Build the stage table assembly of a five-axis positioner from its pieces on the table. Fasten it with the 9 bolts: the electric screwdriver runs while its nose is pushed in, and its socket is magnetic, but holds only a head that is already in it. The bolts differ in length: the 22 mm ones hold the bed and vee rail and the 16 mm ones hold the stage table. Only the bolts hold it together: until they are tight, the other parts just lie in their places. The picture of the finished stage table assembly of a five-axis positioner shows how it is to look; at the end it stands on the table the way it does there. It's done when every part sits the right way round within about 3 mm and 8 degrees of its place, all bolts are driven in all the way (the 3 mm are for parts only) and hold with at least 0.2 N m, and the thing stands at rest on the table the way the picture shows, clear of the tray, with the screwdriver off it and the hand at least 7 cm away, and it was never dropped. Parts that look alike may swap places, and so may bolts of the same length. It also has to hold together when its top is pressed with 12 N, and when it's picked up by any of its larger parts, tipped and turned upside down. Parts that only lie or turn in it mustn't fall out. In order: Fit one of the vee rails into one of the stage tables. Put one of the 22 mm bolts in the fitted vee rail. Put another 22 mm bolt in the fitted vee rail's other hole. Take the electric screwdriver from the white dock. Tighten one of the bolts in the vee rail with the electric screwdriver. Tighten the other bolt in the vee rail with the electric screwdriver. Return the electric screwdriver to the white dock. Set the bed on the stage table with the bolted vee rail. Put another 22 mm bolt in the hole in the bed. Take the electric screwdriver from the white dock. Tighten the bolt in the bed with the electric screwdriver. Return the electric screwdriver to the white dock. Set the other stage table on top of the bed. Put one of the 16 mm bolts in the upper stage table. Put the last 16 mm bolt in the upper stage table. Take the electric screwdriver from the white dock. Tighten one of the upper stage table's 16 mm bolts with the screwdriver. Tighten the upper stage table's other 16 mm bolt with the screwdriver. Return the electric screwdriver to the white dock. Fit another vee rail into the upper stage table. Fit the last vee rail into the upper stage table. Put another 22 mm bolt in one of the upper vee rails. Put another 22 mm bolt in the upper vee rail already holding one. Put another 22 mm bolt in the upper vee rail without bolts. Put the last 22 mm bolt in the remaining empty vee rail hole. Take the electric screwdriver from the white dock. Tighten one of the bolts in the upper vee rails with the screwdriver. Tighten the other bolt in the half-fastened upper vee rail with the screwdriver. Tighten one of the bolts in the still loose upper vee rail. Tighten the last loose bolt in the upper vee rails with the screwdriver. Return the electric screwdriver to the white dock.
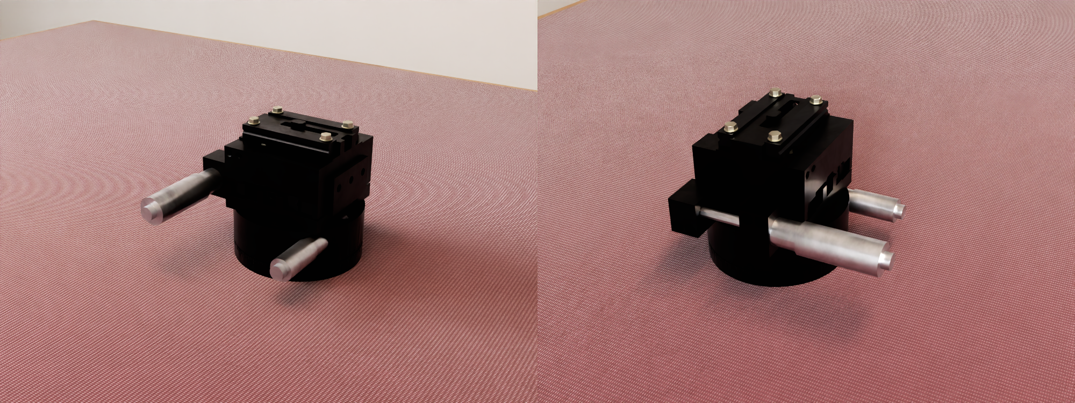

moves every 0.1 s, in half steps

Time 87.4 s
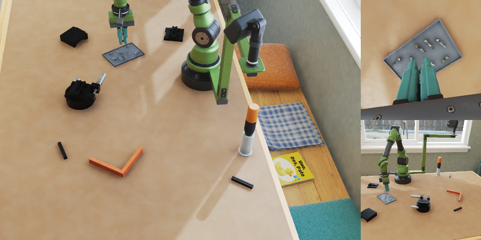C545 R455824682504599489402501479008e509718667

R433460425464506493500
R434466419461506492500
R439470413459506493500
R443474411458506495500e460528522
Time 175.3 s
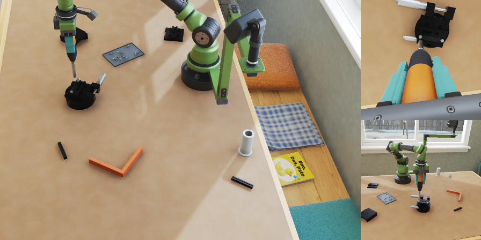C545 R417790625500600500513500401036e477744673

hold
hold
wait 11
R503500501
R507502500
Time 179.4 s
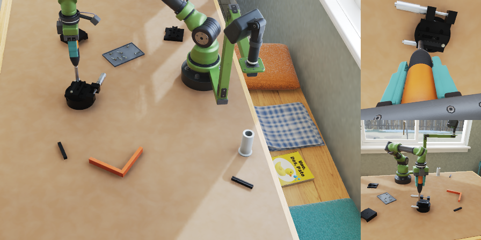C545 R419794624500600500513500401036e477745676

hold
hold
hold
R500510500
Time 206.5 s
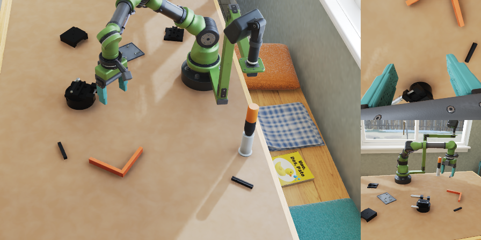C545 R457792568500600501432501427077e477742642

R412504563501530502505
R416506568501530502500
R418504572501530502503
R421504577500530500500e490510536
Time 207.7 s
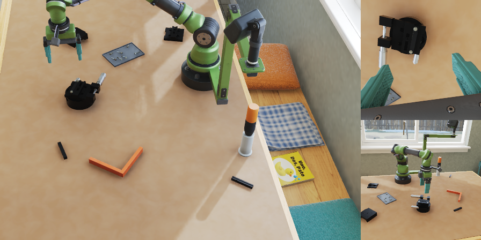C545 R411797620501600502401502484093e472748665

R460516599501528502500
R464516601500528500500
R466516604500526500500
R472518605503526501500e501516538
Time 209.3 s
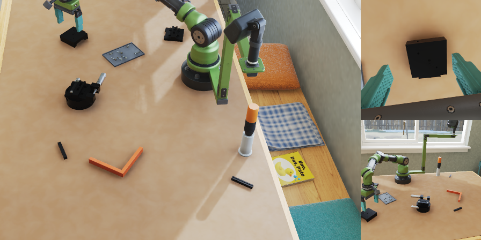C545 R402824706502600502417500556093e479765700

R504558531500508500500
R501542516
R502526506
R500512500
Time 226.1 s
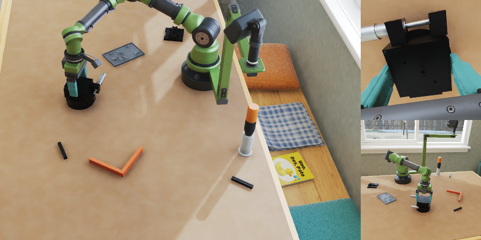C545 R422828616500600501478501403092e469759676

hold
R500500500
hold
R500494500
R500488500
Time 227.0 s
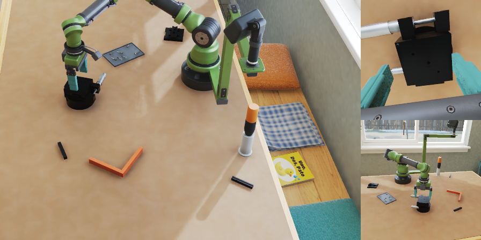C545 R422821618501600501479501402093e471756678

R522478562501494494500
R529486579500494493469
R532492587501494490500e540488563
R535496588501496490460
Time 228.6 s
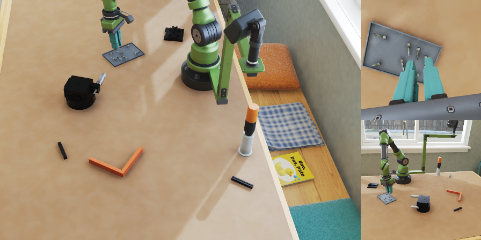C545 R453829681511599489460494409015e509726689

R528550546498516504500e501498497
R519546528501510502500
R511534512e486506500
R503522505
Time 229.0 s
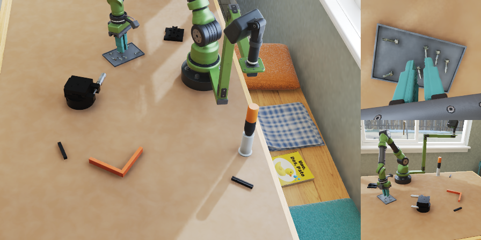C545 R456837686508599488454494411015e508726689

R501510502500500500500
hold
hold
R499500498
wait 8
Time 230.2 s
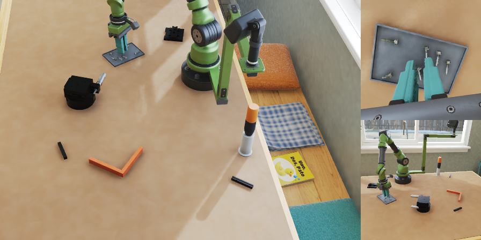C545 R456838686508599488454493412015e507727689

R501502502e498498494
hold
R501506504e496498493
R502510506
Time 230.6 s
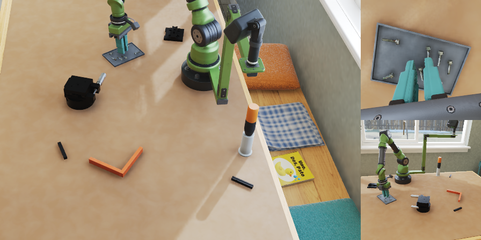C545 R457839687508599488454494412015e506727688

R502512503e491502497
R503516501
R500514500e489504495
R500510500
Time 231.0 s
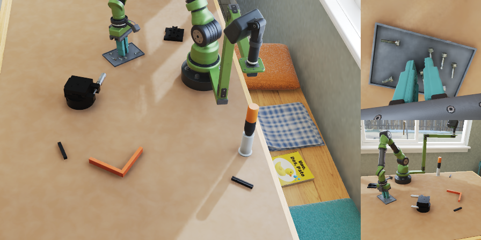C545 R457842687508599488454493412015e504727688

R498504501e494500492
hold
hold
hold
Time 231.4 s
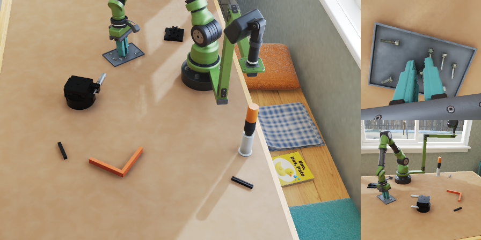C545 R457842687509599488454493412014e503727687

R501502502500500500485
hold
hold
R499502498
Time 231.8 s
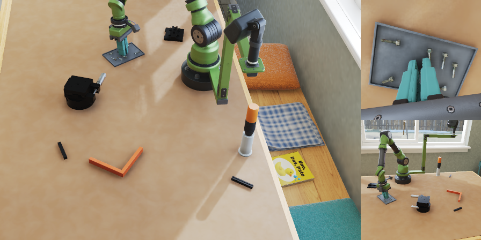C545 R457842687509599488454493412008e503727687

hold
hold
hold
hold
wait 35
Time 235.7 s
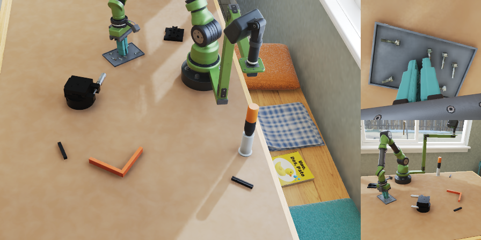C545 R457842687509599488454493412008e503727687

R500496500
R499486498
R494464492497502499500e510484476
R489440483493506497500
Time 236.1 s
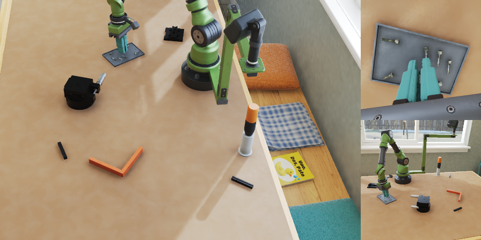C545 R456837686509599487453492412008e504726685

R477426465484514491500
R466424446477524487500
R459430429466528482500
R454438417461532478500
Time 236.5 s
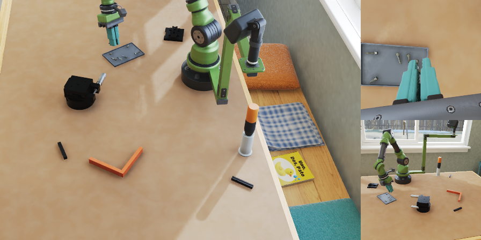C545 R449821674515593466437482424008e505724682

R452450410458534473500
R451458405455532472500
R451466405453530469500
R453470404452530467500
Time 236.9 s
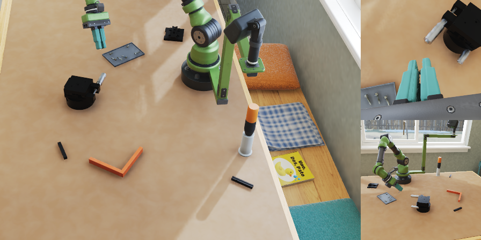C545 R439813656521575438419478445008e495732685

R453474401451528466500
R454480399449526464500
R455486397448524462500
R459492400447522463500
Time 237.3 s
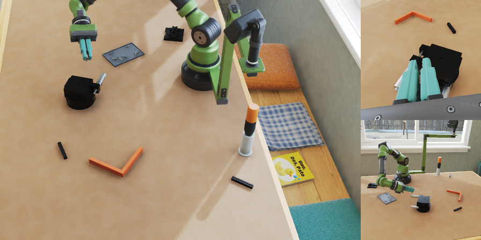C545 R428808632522536409405488472008e483745688

R464502406451520466500e452578508
R469512417454516468500
R479520437466512475500
R488526460480508485500
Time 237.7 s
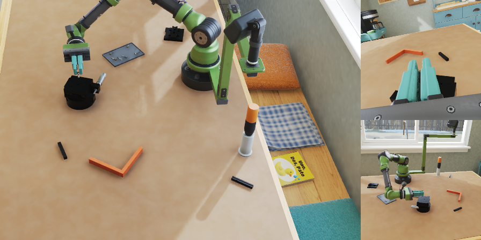C545 R422811616517503401401502483008e473761688

R494524480491504494500
R498518494
R500510500500500500500
R500508500
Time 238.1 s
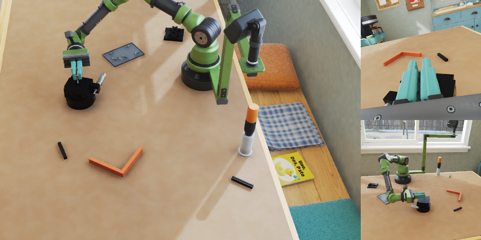C545 R422814615516500401401503484008e471765688

hold
R499504498
hold
hold
hold
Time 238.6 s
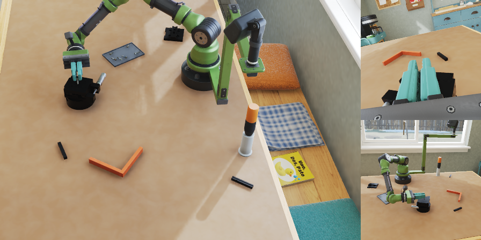C545 R422815614516500401401503484008e471766688

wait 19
R500502500
R500504500
R500506500
hold
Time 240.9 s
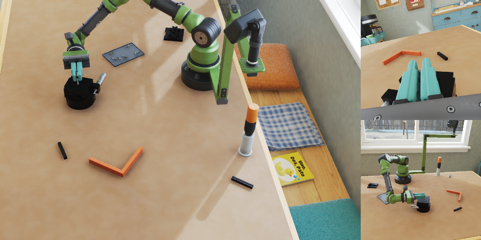C545 R422816614516500401401503484008e471766688

R500504500
hold
R500502500
R500502500
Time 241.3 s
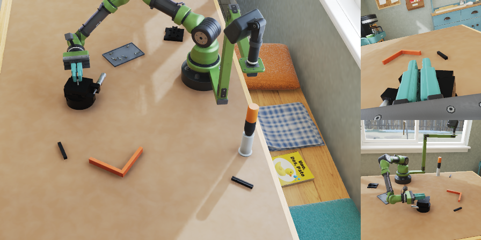C545 R422816614516500401401503484008e470767688

R498504501
hold
R500504500
R500504500
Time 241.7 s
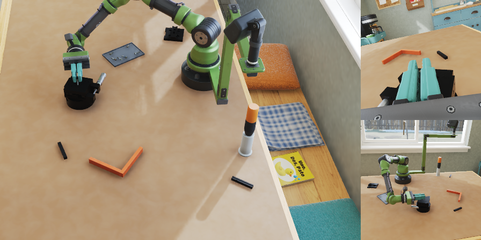C545 R421817614516500401401503484008e470767688

R500508500
R500510500
R500510500
R500508500
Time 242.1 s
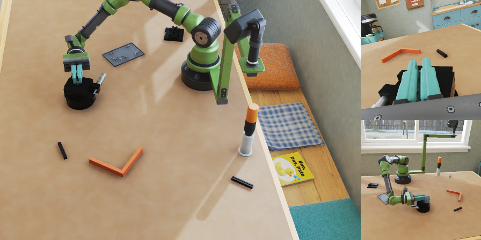C545 R421819614516500401401503484008e470769688

hold
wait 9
R500500500500500500514
R500500500500500500505
hold
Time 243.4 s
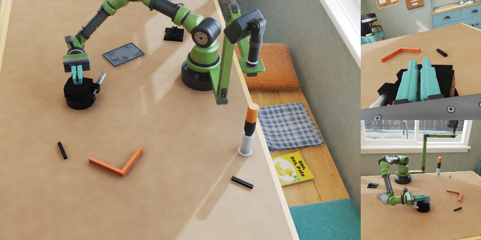C545 R421819614516500401401503484012e470769688

hold
hold
R500496500
R502488499
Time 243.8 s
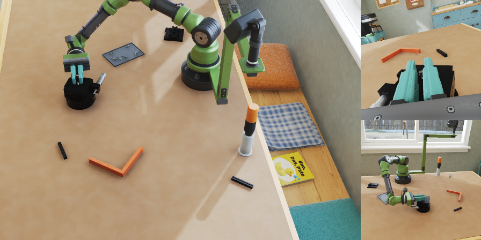C545 R421819614516500401401503484013e470769688

R504472492501498502500
R508456483503496505500
R519450463508490512500
R533450442512484518505
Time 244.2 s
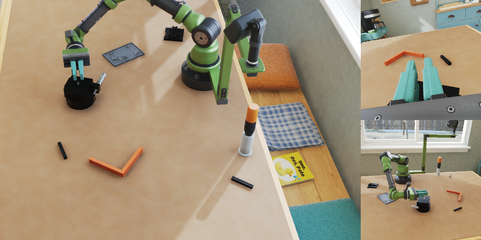C545 R425809609521506402402498479013e471761685

R543454428516480523500
R551460422518476527511
R558466418522474529500
R559472415523474530506
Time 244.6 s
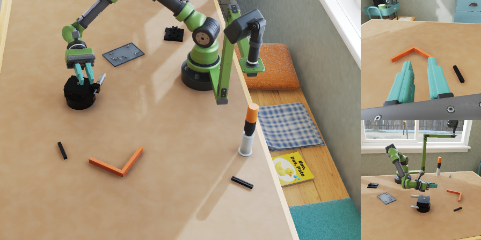C545 R434802594533522408408485463024e475747674

R563476417523474530500
R567480424520474530507
R573482429520474530500
R578484433523474530507
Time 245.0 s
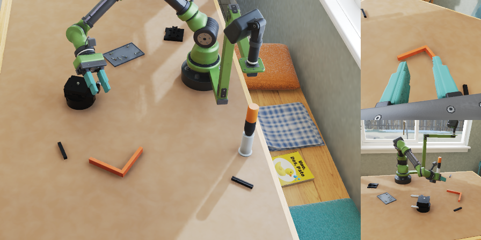C545 R451797575543548423425472440043e482736661

R584486439523472530500
R587490447523472530506
R590494452523474530500
R590496454521474532506
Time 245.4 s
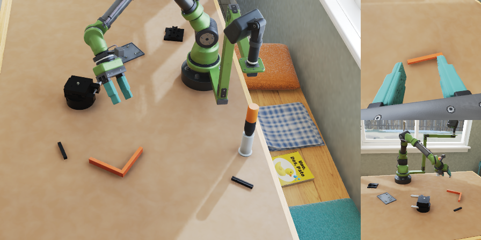C545 R470795563543570443446469422056e493726650

R589498457520474530500
R589498460522474529504
R589498464523474530500
R591498470521474532500
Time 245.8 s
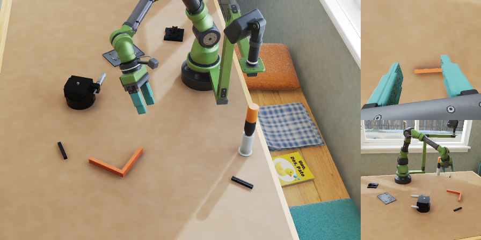C545 R489795555534587464470473408060e505721641

R593502477520474530500
R595506480522474529500
R596510486522474529500
R597512490521476527500
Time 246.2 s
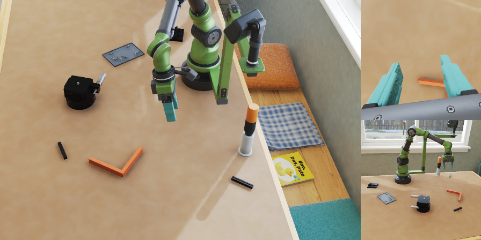C545 R510796551519597484494485401060e514719634

R596518496521476527500
R594526500518476527500e522506464
R582530503514480522500
R567530506512486514500
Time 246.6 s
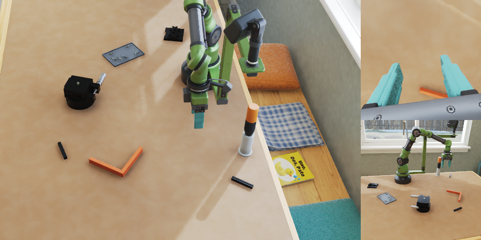C545 R529802551503600498511498401060e520720627

R552524506507492507500
R542518505502498503500
R535510505
R529504504500500500500
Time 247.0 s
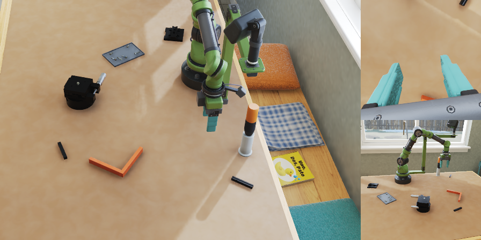C545 R537805552500600500513500401060e522720624

R518502502
R508502502
hold
hold
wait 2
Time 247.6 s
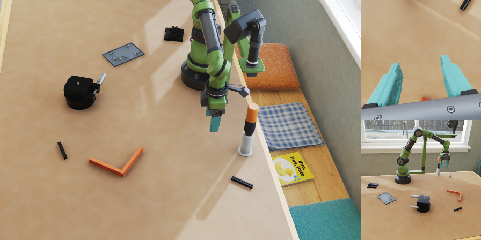C545 R539805552500600500513500401060e523720623

hold
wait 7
Re481506496
Re461514492
Re451518492
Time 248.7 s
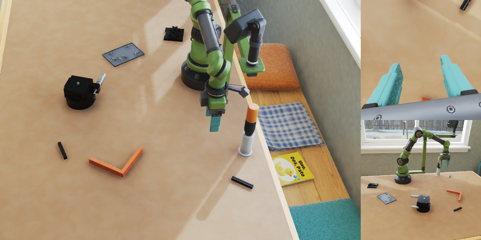C545 R539805552500600500513500401060e519722623

Re449522488
Re448526487
Re447530485
Re446536483
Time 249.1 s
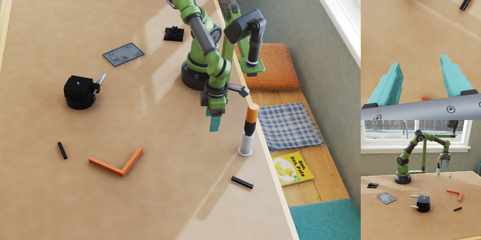C545 R539805552500600500513500401060e508727620

Re446542481
Re448546480
Re451550477
Re454554475
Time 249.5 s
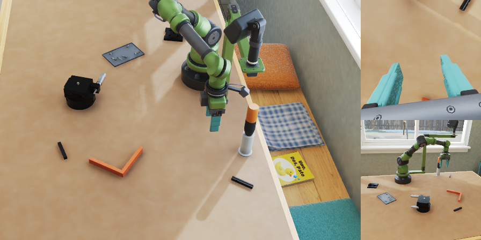C545 R539805552500600500513500401060e496737616

Re459558475
Re463560474
Re474548479
hold
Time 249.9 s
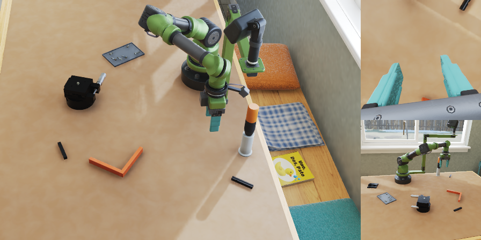C545 R539805552500600500513500401060e488748611

hold
hold
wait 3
R504500499
R514500500
